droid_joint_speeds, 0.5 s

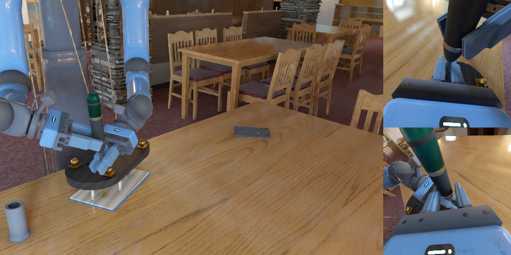R joints 16 7 93 69 -91 112, 531 -129 212, 30 88 -37, 90 -39 -18, 37. L joints -26 7 84 47 -43 126, 531 -130 135, 44 -77 -46, -86 -50 3, 14. Torso joints 724. Base. Camera 1292 -403 573, -74 55 -38, 58 81 3

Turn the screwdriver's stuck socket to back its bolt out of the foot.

[0.00, 0.00, 0.00, 0.00, 0.00, 0.00, 0.61, 0.00, 0.00, 0.00, 0.00, 0.00, 0.00, 1.00, 0.000, 0.000, 0.000, 0.000]
